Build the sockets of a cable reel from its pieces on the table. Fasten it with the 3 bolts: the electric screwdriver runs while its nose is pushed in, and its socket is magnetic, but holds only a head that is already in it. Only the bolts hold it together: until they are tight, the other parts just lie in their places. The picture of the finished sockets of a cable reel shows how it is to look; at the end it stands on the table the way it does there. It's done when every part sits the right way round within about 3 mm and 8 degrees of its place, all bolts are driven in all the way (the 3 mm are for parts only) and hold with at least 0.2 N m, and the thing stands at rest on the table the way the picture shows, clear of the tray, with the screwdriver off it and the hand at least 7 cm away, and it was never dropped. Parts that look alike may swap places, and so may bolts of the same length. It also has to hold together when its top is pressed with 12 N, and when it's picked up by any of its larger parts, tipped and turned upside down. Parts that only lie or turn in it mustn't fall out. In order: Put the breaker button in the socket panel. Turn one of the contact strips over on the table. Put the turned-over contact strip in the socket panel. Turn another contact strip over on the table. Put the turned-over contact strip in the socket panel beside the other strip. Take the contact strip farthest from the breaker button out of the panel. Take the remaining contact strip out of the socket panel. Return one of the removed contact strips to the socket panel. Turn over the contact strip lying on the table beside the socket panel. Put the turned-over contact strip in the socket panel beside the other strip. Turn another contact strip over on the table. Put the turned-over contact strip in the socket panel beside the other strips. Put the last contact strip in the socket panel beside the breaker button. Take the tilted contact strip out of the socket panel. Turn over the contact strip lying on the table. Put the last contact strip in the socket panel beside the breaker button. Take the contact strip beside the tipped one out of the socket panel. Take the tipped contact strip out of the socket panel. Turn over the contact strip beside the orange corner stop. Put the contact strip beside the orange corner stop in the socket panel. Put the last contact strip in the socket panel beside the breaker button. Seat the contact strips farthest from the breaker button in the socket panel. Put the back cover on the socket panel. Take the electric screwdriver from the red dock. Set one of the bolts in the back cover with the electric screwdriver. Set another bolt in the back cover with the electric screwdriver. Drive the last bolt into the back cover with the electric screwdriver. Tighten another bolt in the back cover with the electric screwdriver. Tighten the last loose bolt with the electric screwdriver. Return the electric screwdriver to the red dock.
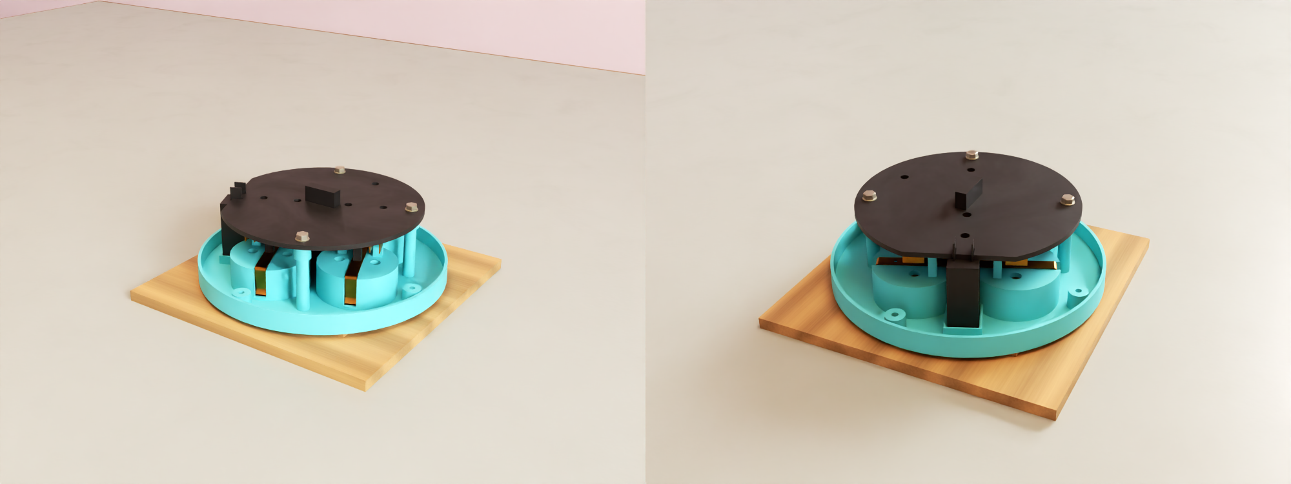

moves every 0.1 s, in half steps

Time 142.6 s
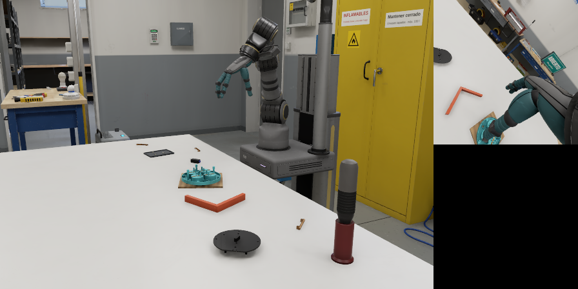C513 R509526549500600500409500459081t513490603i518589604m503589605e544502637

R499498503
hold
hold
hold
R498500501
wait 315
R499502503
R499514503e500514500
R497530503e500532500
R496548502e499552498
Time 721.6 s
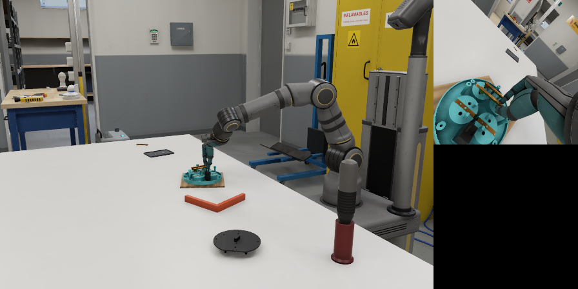C513 R487593587490599502459494591001t513529604i513550605m505535561e580529573

R512496508m500501501
R514494507m500501501
R513486506
R508476503
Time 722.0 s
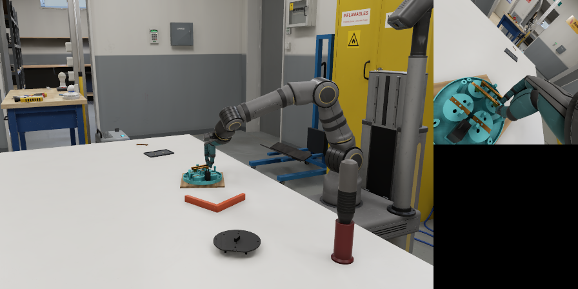C513 R489592588490599502459494591002t513529604i513550605m506536562e582528574

R505468502
R501468502
R498476501
R498486501
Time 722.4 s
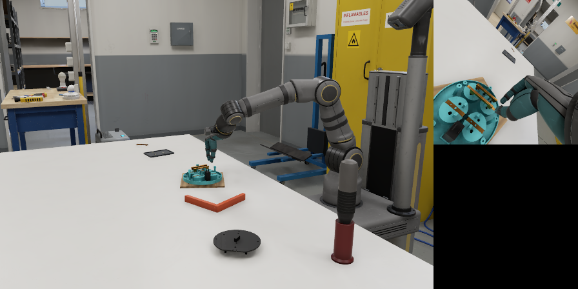C513 R490587589490599502459494591002t513529604i513550605m506536562e584527575

hold
hold
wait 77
Rt500499500i500501500
Rt500494502i499508502
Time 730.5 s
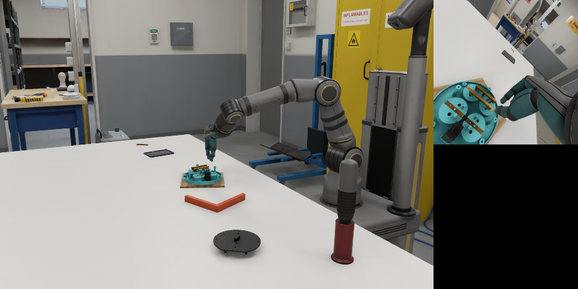C513 R490586589490599502459494591003t513529604i513551605m506536562e584527575

Rt500481502i499521502
Rt500469500i499532499
Rt500468498i500530497
Rt500477497
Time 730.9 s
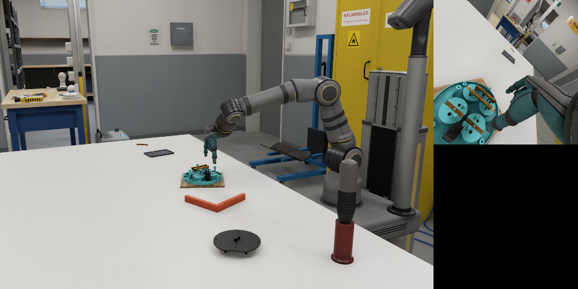C513 R490586589490599502459494591052t513496605i512585605m506536562e584527575

Ri501508498
hold
hold
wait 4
B500497500
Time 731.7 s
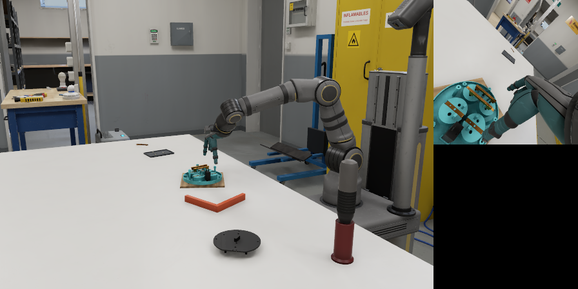C513 R490586589490599502459494591061t513489603i513589604m506536562e584527575

B500493500
B501488500
B501483500
B501477500
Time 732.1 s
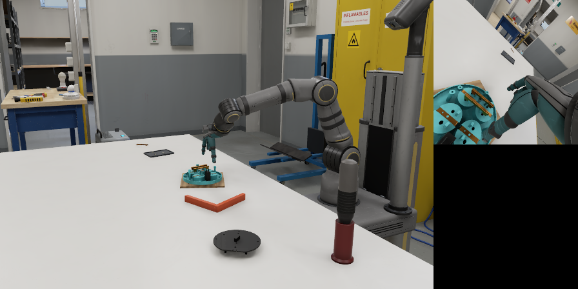C513 R488586592490599503459494591061t513489603i513589604m506536562e582527579

B501472500
B502468500
B502464500
B503459500
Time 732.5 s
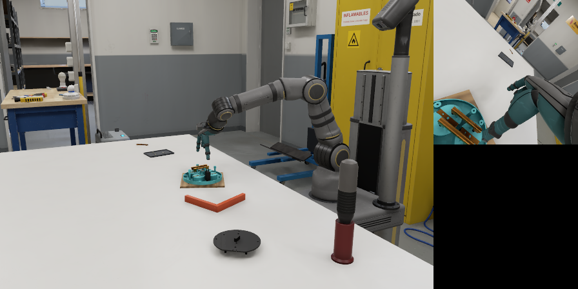C513 R482586604490599502459494591061t513489603i513589604m506536562e576527591

B503455500
B503451500
B502447500
B503443499
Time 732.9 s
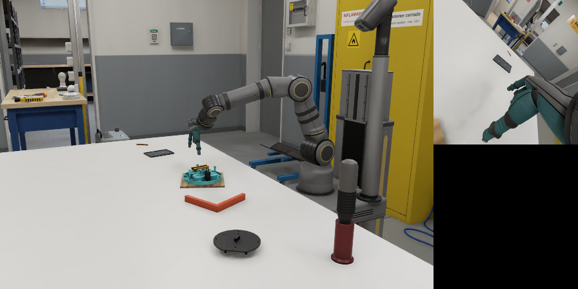C513 R473586622490599502459494591061t513489603i513589604m506536562e567527609

B503439499
B503436500
B503434500
B504431500
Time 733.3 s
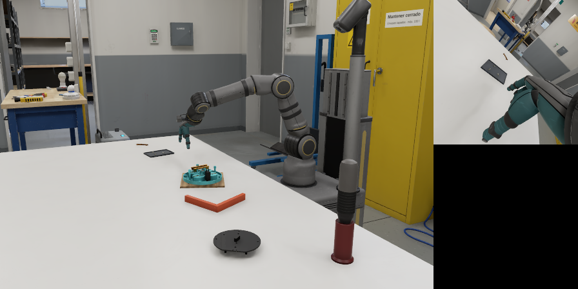C513 R461586646490599502459494591061t513489603i513589604m506536562e555527632

B504429500
B504427500
B504425500
B504424500
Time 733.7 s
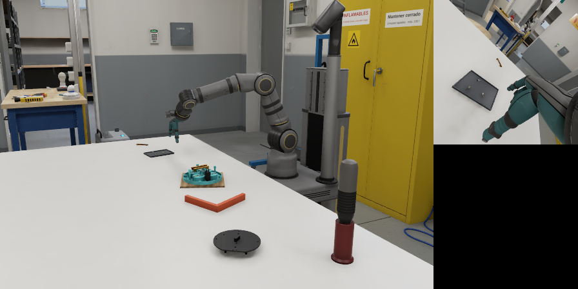C513 R447586673490599502459494591061t513489603i513589604m506536562e541527660

B504423500
B504422500
B504422499
B504422499
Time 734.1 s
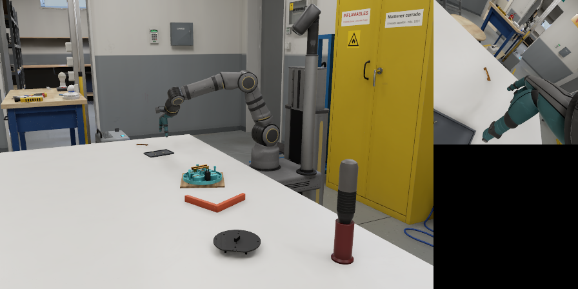C513 R433586702490599502459494591061t513489603i513589604m506536562e527527689

B505422500
B505422500
B504424500
B504425500
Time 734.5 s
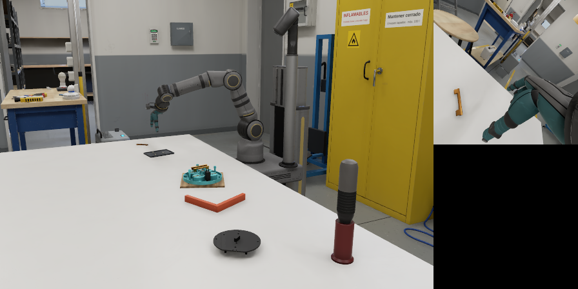C513 R418586731490600502459494591061t513489603i513589604m506536562e512527718

B504427500
B504428500
B503431500
B503433500
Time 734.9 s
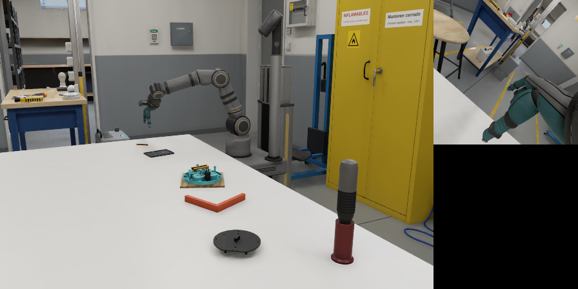C513 R404586758490600502459494591061t513489603i513589604m506536562e498527744

B503436499
B504439499
B504443500
B503446500
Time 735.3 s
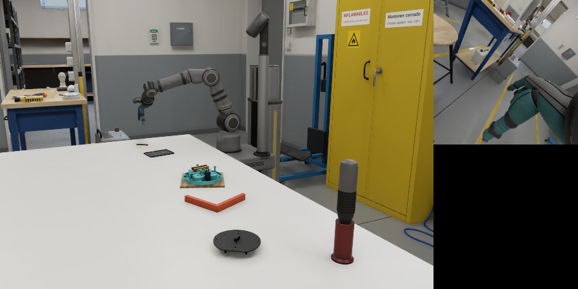C513 R393586781490600502460494591061t513489603i513589604m506536562e487527767

B502450500
B502454500
B502458500
B502462500
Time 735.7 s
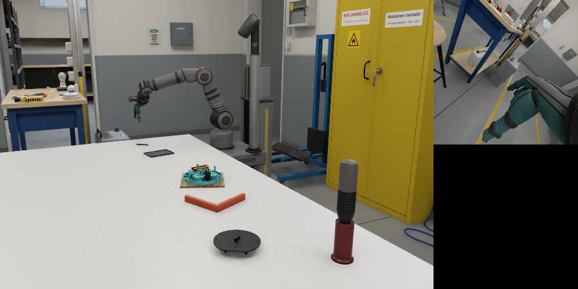C513 R384586799490599502460494591061t513489603i513589604m506536562e478527785

B502467500
B502472500
B501477500
B501481500
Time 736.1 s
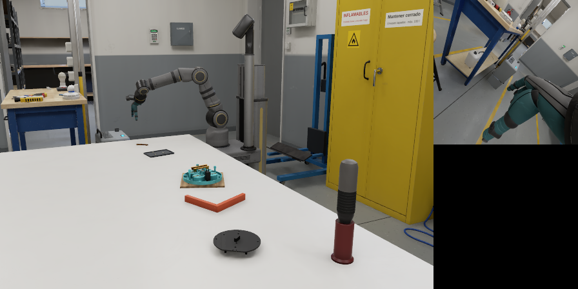C513 R378586810490600502460494591061t513489603i513589604m506536562e473527796

B501486500
B501491500
hold
hold
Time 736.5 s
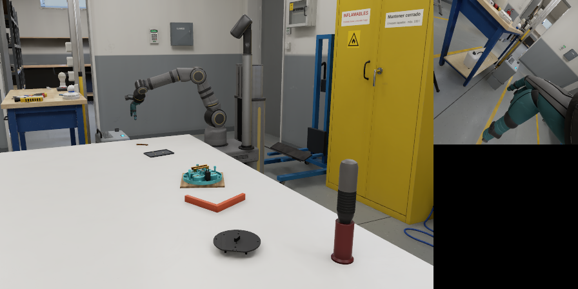C513 R377586814490600502460494591061t513489603i513589604m506536562e471527800

hold
hold
hold
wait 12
R500500496500496500500t500508501i500495502
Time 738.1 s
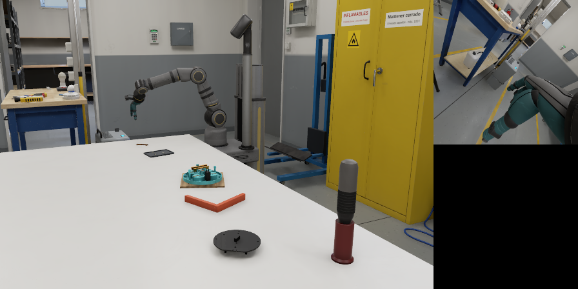C513 R377586813490599502460494591061t513490603i513589604m506536562e471527800

R504498483500488500500t500512497i500490499
R507498465501476497500t500515491i500489497
R510500446503462497500t500513487i500489489
R513500430503448497500t500510490i500489488
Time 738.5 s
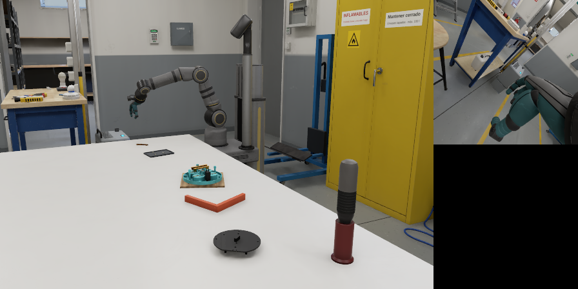C513 R378586807491600502446493584034t513508594i513573598m506536562e473526800

R515500420503440497500t500511494i500490491
R517498415502436495500t501510498i501490496
R520498412502434495500t501511499i501491499
R519498408502432495500t501509500i501489500
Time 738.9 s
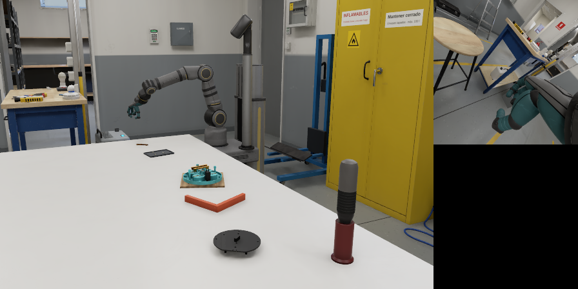C513 R381586793493600501419494559016t514520591i514560592m506536562e479524802

R521498407502432495500t500501499i501496499
R521498407502432495500t501507496i502491495m500500498
R521498407502432495500t502517492i503483490m500500497
R521500407502432495500t502519491i503482490
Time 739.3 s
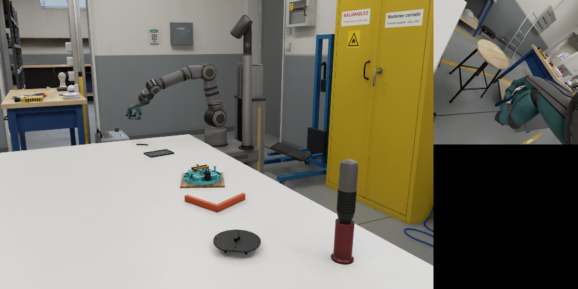C513 R385586777496600501403496523000t515533586i519545585m506537560e483523803

R520500406502432495500t502515494i500487495m500500497
R518500406502434495500t499491505i496509506m500500503
R518500406502434495500t500490505i497510506
R519500408502432495500
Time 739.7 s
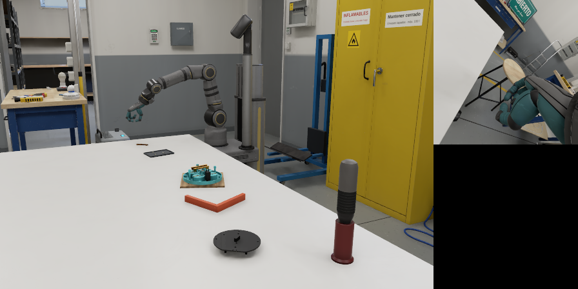C513 R388586761499600502401499485004t514528589i516552591m506536562e483523803

R519500408502432495500
R521500407502432495500
R520500406502432495500
R522502405502432495500
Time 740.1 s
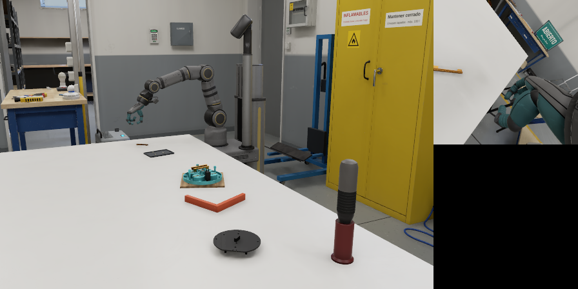C513 R392586745501600504415502448008t515525590i515554592m506537562e480524800

R520502406502432495500
R520502406500432496500
R521500407500432496500
R521504409502432495500
